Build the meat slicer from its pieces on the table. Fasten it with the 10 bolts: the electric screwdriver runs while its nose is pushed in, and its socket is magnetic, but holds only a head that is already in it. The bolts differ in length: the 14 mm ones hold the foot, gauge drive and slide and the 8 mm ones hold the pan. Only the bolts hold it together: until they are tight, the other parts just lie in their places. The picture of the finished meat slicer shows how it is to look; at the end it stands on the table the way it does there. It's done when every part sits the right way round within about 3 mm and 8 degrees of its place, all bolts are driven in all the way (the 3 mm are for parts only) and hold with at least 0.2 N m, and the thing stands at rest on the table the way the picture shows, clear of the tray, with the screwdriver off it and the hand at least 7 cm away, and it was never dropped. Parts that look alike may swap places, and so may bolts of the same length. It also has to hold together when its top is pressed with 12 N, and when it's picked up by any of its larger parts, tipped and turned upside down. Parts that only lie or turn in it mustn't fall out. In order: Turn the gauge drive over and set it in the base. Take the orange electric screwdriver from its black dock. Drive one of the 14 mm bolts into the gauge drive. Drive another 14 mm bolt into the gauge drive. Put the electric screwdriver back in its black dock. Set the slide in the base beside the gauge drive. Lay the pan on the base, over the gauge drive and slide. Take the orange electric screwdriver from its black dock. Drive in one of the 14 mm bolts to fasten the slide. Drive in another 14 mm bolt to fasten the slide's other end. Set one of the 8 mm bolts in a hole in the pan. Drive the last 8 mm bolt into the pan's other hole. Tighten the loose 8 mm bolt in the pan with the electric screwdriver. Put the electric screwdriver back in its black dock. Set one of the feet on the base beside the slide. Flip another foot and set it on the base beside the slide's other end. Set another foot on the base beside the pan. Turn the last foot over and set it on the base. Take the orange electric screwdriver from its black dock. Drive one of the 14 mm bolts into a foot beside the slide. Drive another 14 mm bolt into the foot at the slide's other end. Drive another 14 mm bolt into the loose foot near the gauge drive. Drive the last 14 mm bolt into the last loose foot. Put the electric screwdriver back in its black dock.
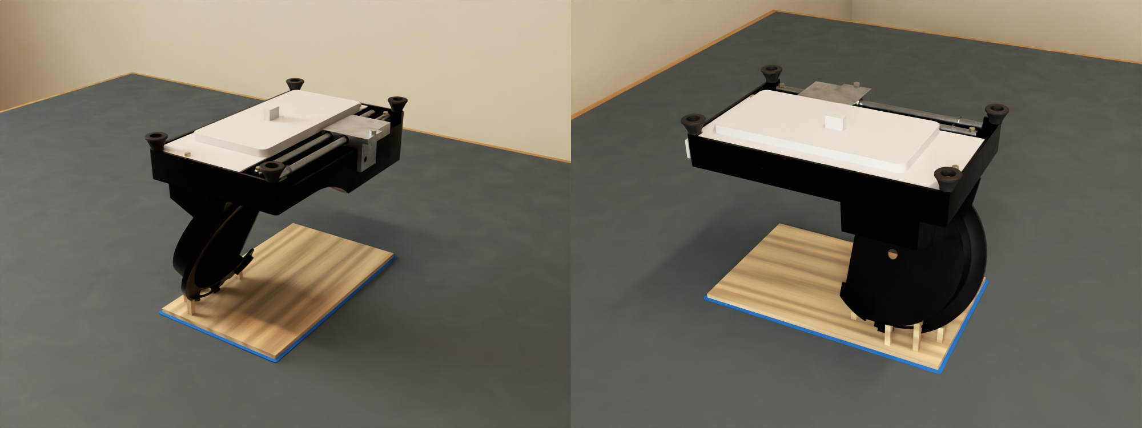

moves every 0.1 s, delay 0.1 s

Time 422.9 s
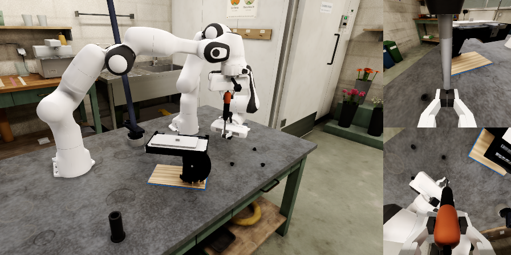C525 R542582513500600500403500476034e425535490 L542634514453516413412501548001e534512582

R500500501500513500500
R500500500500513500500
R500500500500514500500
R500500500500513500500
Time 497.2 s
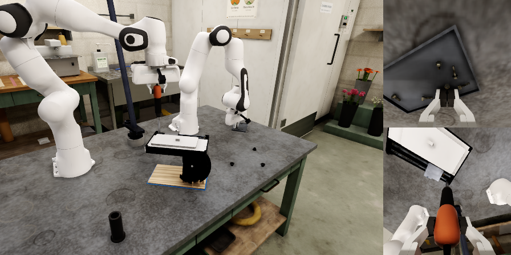C525 R461570489500600499407500463034e343502476 L577662613501600500428501430002e538513596

R506478501 L497482490496503499500
R516474505 L494482479491507498500
R526475508 L490485467486512498500
R537482513499501500500 L488487458482515497500
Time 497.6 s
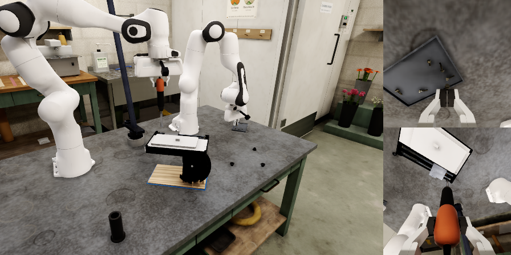C525 R468560490500600499407500463034e349501477 L574655605502599488421494438002e527507597

R544490517 L487487453479516497500
R547496520 L488488449477517497500
R548498519 L488488448477517497500
R548502519 L487487447477517497500
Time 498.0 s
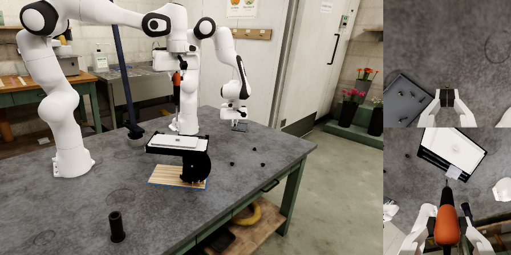C525 R488557496500600498407499464034e369501481 L568650584499591459409483463002e517503596

R548506519499500499500 L487486448477518497500
R549509519 L485485449477518496500
R549512519500499499500 L484484449477517496500
R548515518 L483484447477517497500
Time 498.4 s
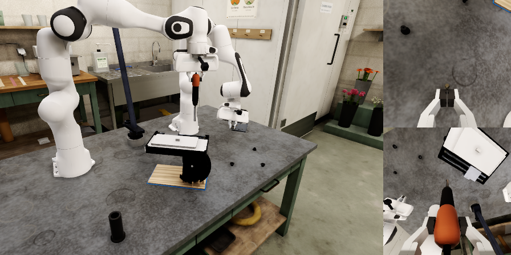C525 R509561503500600497407499464034e390506485 L560644563489574434402480494002e513502594

R547516516501500499500 L483486446477518497500
R546518516501500499500 L484487448477518497500
R545519516 L485487450477517497500
R541521516501500499500 L485487451477517497500
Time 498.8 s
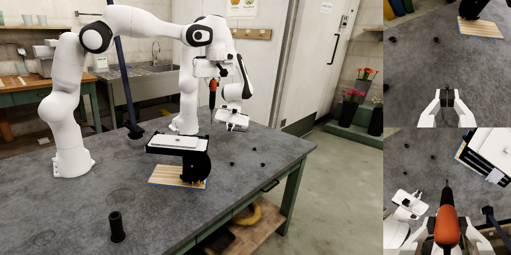C525 R528569510500600498407499464034e410519489 L553638542472551419404486525002e519504592

R536520513 L485488451478516497500
R527516509 L486490454481513497500
R516511506 L487492458486510498500
R507505503 L488495466492506499500
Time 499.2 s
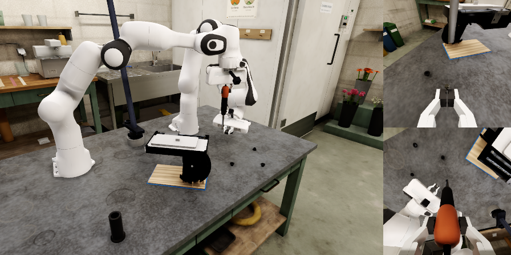C525 R540576513501600499407500464034e423532491 L546634523456530415411499546002e528508587

L490498474496503500500
L493500483
L496500490
L498500495
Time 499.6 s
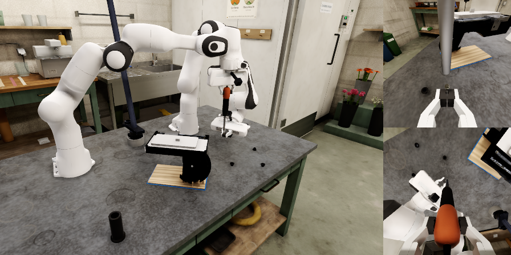C525 R541577513501600499407500464034e423532491 L542634515454527415412500548002e529509584

hold
hold
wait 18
R500502500
R501506501
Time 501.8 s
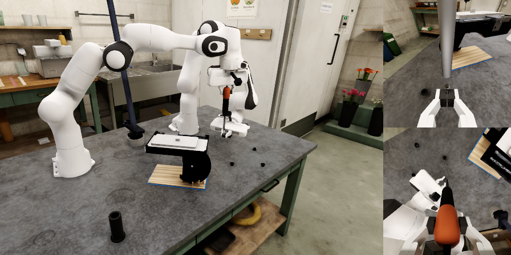C525 R541577513501600499407501464034e423532491 L542634514454527415412500548002e529509584

R500509502e499500504
R500511502
R500508502
R500505500
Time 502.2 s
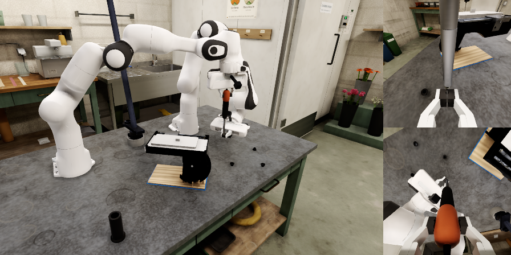C525 R541581514501600499407500464034e423532492 L542634514454527415412500548002e529509584

R500501501
R501501500
hold
R501501500 L500499500
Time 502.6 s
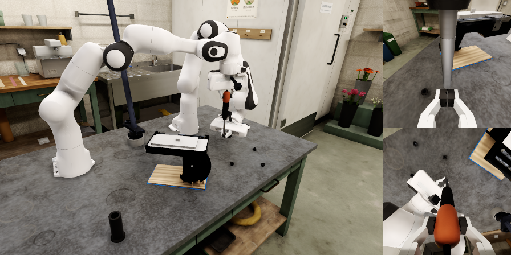C525 R541582514501600499407500464034e423532492 L542634514454527415412500548002e529509584

hold
R500501501
hold
R499501500
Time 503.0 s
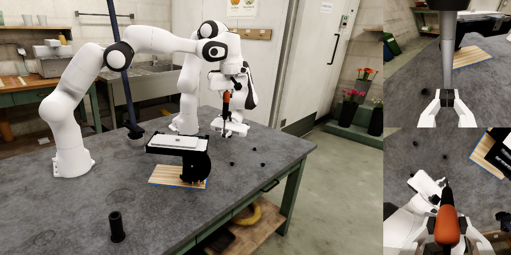C525 R541582514501600499407500464034e423533493 L542634514454527415412500548002e529509584

R499501499
R500501498
R501501498
hold
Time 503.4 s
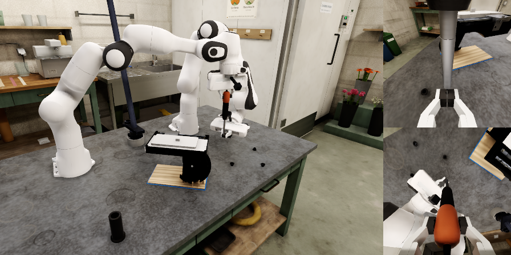C525 R541582514501600499407501464034e423532492 L542634514454527415412500548002e529509584

R501501500
hold
R500501500
hold
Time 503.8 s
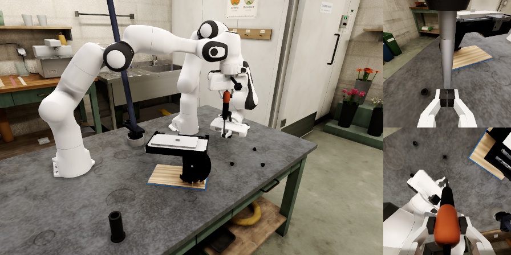C525 R541582514501600499407500464034e423532492 L542634514454527415412500548002e529509584

L500499500
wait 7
R500500501500505500500
R500500501500511500500
R500500501500514500500
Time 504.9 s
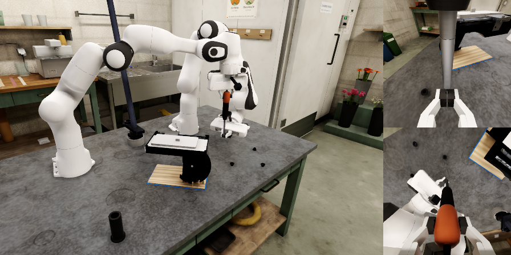C525 R541582514501600499405500469034e423532493 L542634514454527415412500548002e529509584

R500500501500513500500
R501500501500513500500
R501500501500513500500
R501501501500513500500
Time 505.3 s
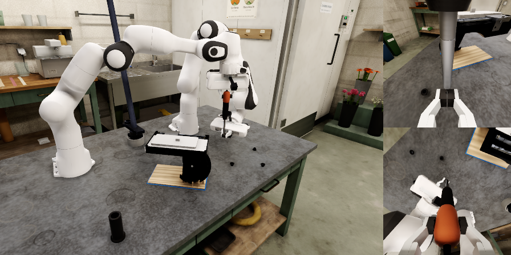C525 R541582514500600498401500489034e423533493 L542634514454527415412500548001e529509584

R500501501500513500500
R500500501501514500500
R500500501501514499500
R500500501500513500500
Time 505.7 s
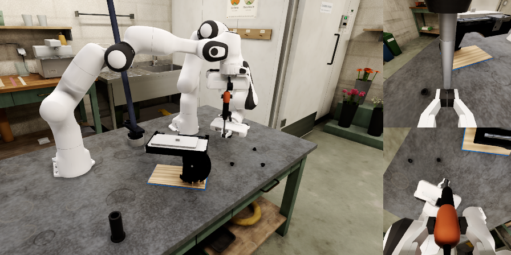C525 R541582515500600498400500509034e423534494 L542634514454527415412500548001e529509584

R500500501500513500500
R500500501501513500500
R500500500501513500500
R501499500501513500500
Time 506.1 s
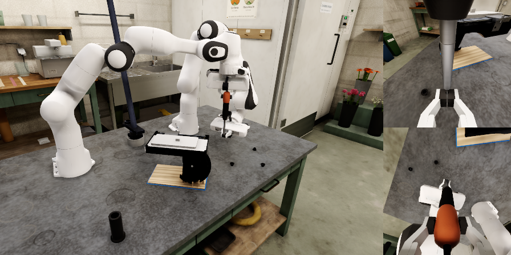C525 R541582515500600498404500529034e423534495 L542634514454527415412500548001e529509584

R501499500501513500500
R501499500501513500500
R501499500500513500500
R500499501500513500500
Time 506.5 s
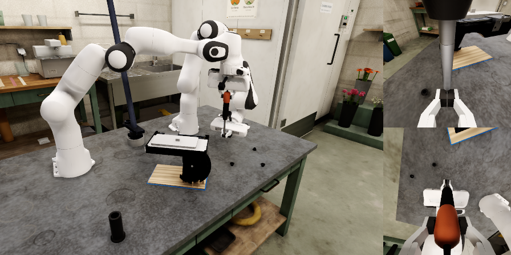C525 R542582515499600498412500547034e424535495 L542634514454527415412500548001e529509584

R500499501500513499500
R501499501500513499500
R501499500501514500500
R501499499501514500500
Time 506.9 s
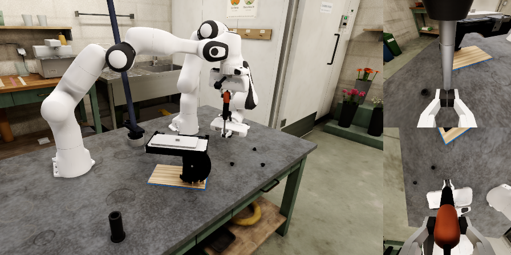C525 R542582515499600497423501564034e425536495 L542634514454527415412500548002e529509584

R501499500500512499500
R500499500500503499500
R500499500501495500500
R501499499501492500500
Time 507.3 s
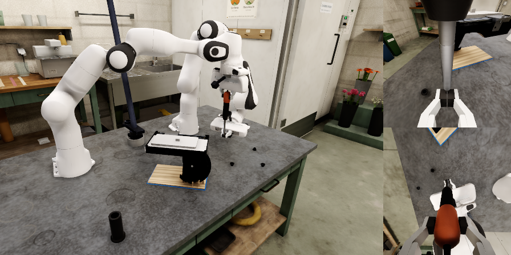C525 R542582515499600498430501572034e424535495 L542634514454527415412500548001e529509584

R500499500500493500500
R500499500500495499500
hold
R500498500
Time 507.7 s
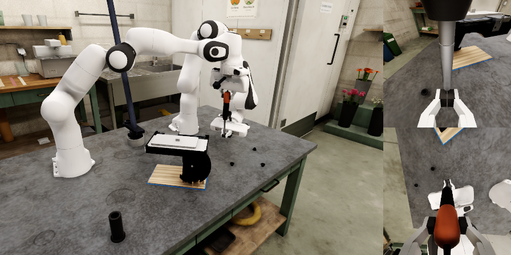C525 R542582515499600498424501565034e424535495 L542634514454527415412500548001e529509584

hold
R500497499
hold
hold
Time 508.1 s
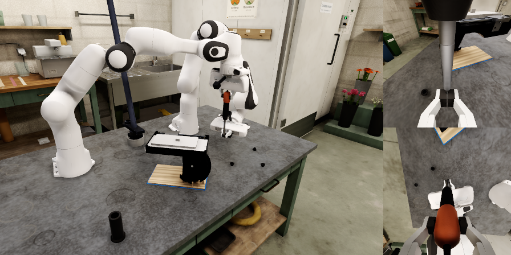C525 R542582515499600498424501565034e424535495 L542633514454527415412500548001e529509584

hold
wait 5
R500500500
R501502500
R501503500
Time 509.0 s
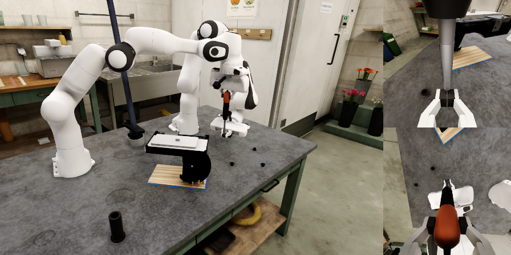C525 R542582515499600498424500565034e424535495 L542634514454527415412500548001e529509584

hold
L500499500500500500515
L500499500500500500508
hold
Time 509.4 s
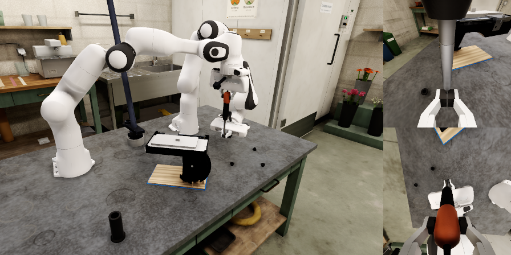C525 R542583515499600498424500565034e424535495 L542634514454527415412500548002e529509584

hold
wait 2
R500498501
R500496501
R500494501
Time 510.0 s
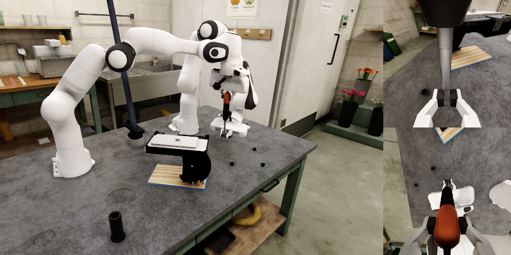C525 R542583515499600498424501565034e424535495 L542634514454527415412500548009e529509584

R499493500 L501500501
R499491499 L503500506
R500488499 L507501513
R500487500 L509501518
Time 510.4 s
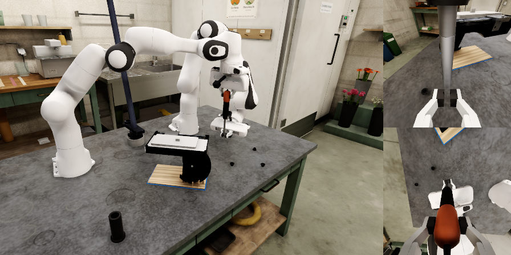C525 R542580515499600498424501565034e424535495 L543634516454527415412500548009e529509585

R500490500 L510500519
R500494500 L507499514
L504499506
hold
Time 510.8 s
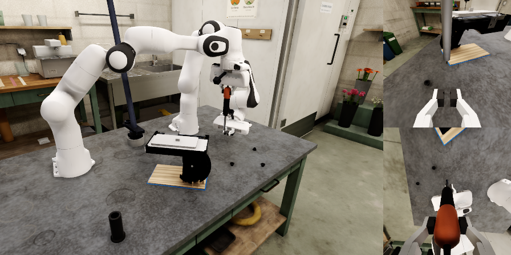C525 R542577515499600498424501565034e425536495 L547634522454527415412500548009e530509587

hold
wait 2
R500498500
hold
hold
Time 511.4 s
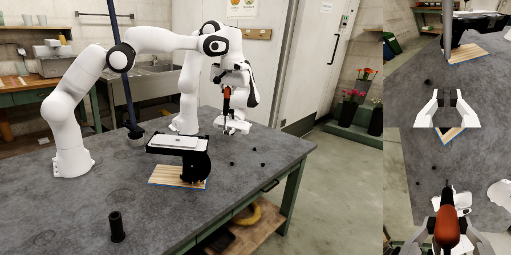C525 R542576515499600498424501565034e425536495 L547634522454527415412500548009e530509587

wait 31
L500500501
R497497498500498500500 L501501505502500501500
R492493496501495500500 L504503510506499501500
R482487492502490500500e478472497 L507505521512499503500
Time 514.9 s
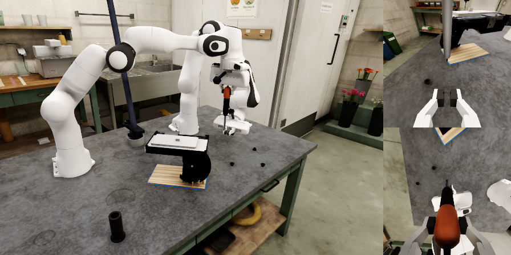C525 R541576514499600498423501564034e423533494 L547634524454529416412498548009e529508588

R472483488502485500500 L510508531517499504500
R465479483502481500500 L514510538522498505500
R461477480501478500500 L515512540525497506500
R459479479501477500500 L515511543527496505500
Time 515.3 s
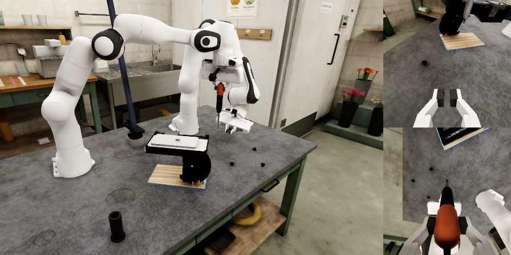C525 R529569509500600501410499543034e407517491 L552637537454548425411481543009e524506590

R458482478501477500500 L514511546527495503500
R458485479501479500500 L515510547526494502500
R458487482500480500500 L515511547525493501500
R459489482499482500500 L516510546525492499500
